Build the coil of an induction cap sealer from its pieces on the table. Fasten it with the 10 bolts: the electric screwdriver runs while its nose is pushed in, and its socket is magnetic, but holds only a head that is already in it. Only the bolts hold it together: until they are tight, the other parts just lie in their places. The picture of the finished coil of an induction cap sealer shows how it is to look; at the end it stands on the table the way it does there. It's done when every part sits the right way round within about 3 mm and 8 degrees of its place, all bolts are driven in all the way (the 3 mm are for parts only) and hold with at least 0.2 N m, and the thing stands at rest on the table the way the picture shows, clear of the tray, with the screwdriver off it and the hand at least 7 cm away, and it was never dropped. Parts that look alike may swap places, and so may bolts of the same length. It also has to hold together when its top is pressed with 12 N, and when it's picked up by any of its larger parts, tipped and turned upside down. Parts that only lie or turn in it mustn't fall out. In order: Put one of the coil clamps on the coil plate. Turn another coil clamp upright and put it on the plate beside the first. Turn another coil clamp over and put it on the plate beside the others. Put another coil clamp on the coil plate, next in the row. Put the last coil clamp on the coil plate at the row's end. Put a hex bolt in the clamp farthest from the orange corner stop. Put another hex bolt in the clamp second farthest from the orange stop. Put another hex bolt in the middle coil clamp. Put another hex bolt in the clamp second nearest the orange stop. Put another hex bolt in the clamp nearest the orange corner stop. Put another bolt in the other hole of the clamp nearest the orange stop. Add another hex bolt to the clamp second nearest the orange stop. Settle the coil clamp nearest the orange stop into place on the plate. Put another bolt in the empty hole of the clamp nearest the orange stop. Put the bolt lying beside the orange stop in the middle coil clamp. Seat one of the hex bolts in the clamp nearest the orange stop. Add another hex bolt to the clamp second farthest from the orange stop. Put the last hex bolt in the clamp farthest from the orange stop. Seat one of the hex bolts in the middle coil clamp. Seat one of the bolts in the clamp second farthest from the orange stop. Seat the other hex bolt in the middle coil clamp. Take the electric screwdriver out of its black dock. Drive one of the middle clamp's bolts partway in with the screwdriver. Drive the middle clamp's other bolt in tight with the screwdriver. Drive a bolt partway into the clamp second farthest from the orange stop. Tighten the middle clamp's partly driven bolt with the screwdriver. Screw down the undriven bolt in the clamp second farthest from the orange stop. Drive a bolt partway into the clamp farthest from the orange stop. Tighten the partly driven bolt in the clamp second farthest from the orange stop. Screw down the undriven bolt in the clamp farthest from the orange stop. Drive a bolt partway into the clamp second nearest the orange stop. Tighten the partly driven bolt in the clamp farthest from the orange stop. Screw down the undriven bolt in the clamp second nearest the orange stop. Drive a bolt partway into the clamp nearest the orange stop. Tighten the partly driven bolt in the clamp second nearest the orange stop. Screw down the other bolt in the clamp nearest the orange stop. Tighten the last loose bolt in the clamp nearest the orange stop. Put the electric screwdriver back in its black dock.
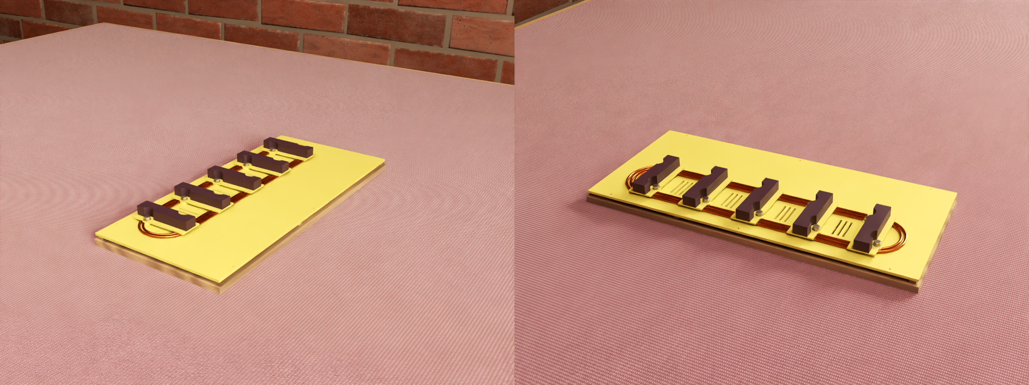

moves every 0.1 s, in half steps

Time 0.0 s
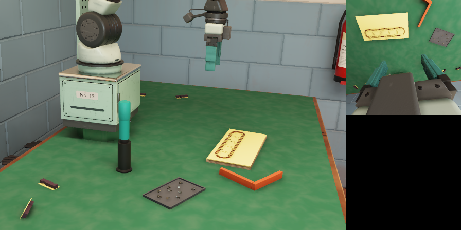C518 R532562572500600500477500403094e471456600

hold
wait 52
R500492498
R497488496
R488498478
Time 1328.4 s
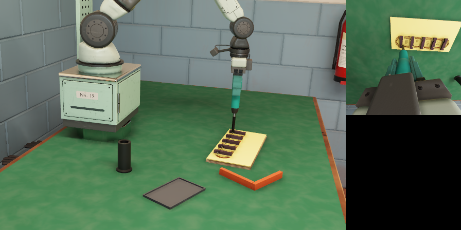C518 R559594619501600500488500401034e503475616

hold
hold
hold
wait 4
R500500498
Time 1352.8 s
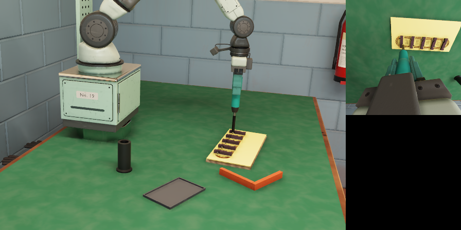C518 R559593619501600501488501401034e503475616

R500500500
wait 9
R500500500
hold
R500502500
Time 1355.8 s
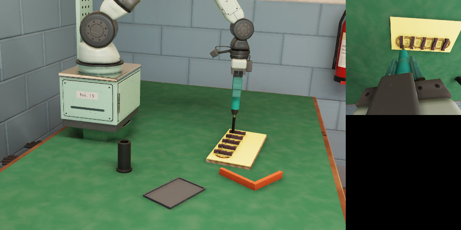C518 R559595619500600501488501401034e504476616

R500506500
hold
R500508500
hold
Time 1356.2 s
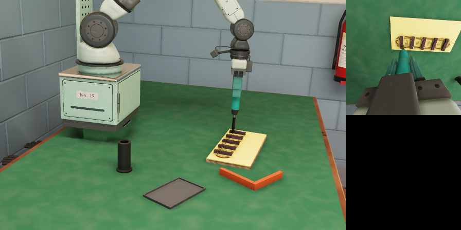C518 R559596619500600501488501401034e504476616

hold
hold
hold
R500508500
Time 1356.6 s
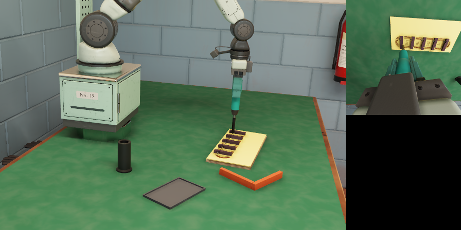C518 R559596619500600501488501401034e504476616

hold
hold
hold
hold
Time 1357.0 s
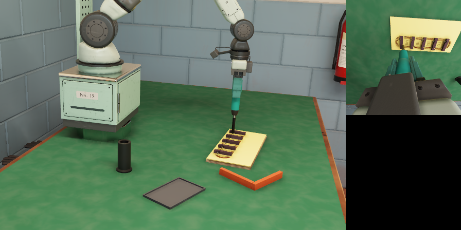C518 R559596619500600501488501401034e505476616

hold
R500508500
hold
hold
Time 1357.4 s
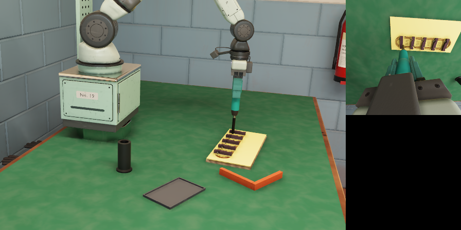C518 R559596619500600501488501401034e505477616

hold
hold
hold
R500508500
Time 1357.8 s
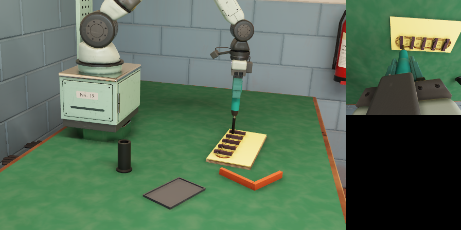C518 R559596619500600501488501401034e505477616

hold
hold
hold
hold
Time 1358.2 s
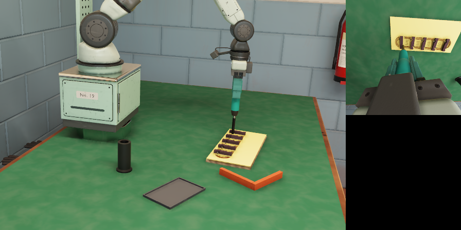C518 R559597619500600501488501401034e505477616

hold
hold
hold
R498508500
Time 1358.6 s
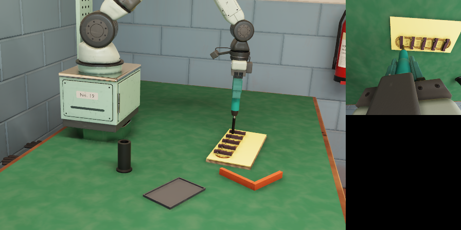C518 R559597619500600501488501401034e505477616

hold
hold
R500506500
hold
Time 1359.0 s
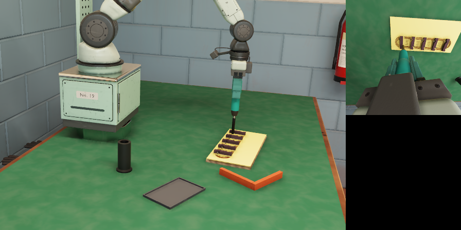C518 R559597619500600501488501401034e505477616

R500508500
hold
R500504500
R500500500
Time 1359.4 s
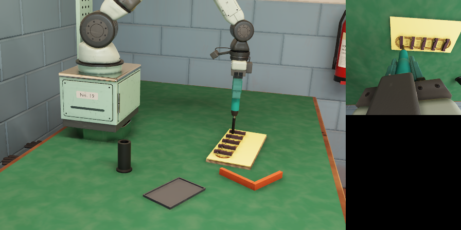C518 R559596619500600501488501401034e505477616

R500498500
hold
hold
hold
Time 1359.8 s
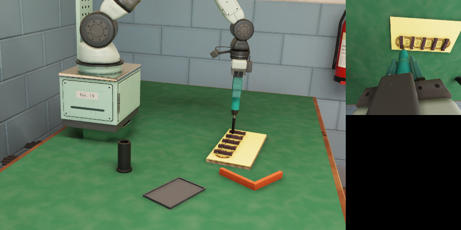C518 R559596619500600501488501401034e504476616

hold
hold
hold
hold
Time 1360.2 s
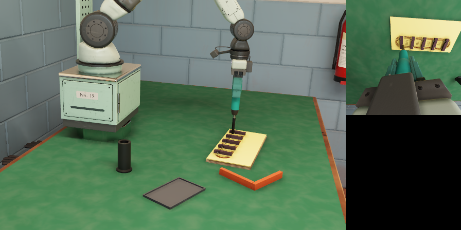C518 R559596619500600501488501401034e504476616

hold
hold
hold
hold
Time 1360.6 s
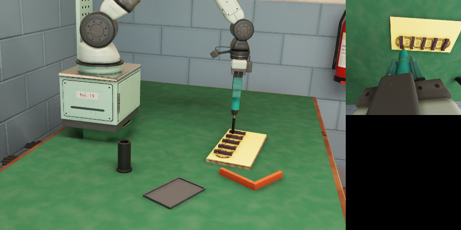C518 R559596619500600501488501401034e504476616

hold
hold
hold
hold
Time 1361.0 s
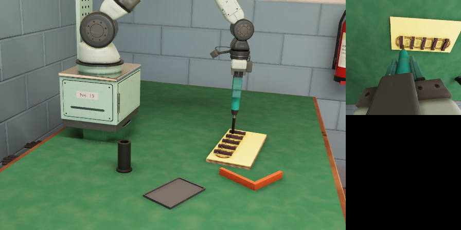C518 R559596619500600501488501401034e504476616

hold
hold
hold
hold
